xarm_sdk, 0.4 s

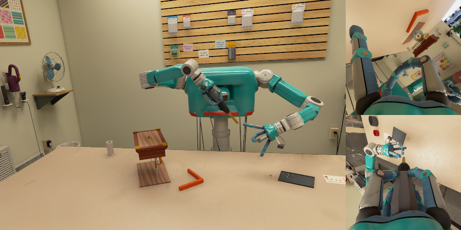R 459 -13 375, -1 63 -78, -70 -56 -44, 25, tips 0 -19 122, 19 0 122, 0 19 123, -18 0 122. L 464 148 167, 0 -89 -46, 100 -2 4, 0, tips 0 6 110, 91 0 113, 0 -6 110, -90 0 114. Base. Camera 1654 -11 643, -95 -19 -27, -17 98 -7
right.set_servo_cartesian([459.1, -13.1, 375.0, -150.5, 26.4, -37.2])
right.set_gripper_position(168)
right.move_thumb(0.0, -19.3, 122.3)
right.move_index(19.2, 0.0, 122.3)
right.move_middle(0.0, 18.9, 123.1)
right.move_ring(-17.6, 0.0, 122.3)
left.set_servo_cartesian([464.3, 148.3, 167.5, 175.5, 62.6, 84.9])
left.set_gripper_position(0)
left.move_thumb(0.0, 5.5, 110.4)
left.move_index(91.2, 0.0, 112.9)
left.move_middle(0.0, -5.7, 110.2)
left.move_ring(-90.5, 0.0, 113.6)
base.move(0.0, 0.0, 0.0)

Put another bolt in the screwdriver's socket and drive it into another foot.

right.set_servo_cartesian([460.2, 17.6, 337.5, -150.6, 26.7, -37.8])
right.set_gripper_position(68)
right.move_thumb(1.0, 4.7, 108.2)
right.move_index(-12.9, -1.0, 100.3)
right.move_middle(2.0, -17.0, 96.1)
right.move_ring(13.3, -1.0, 101.3)
left.set_servo_cartesian([460.7, 140.2, 171.6, 179.8, 65.1, 89.9])
left.set_gripper_position(1)
left.move_thumb(0.0, 4.5, 109.5)
left.move_index(91.4, 0.0, 113.1)
left.move_middle(0.0, -3.9, 109.1)
left.move_ring(-90.7, 0.0, 113.1)
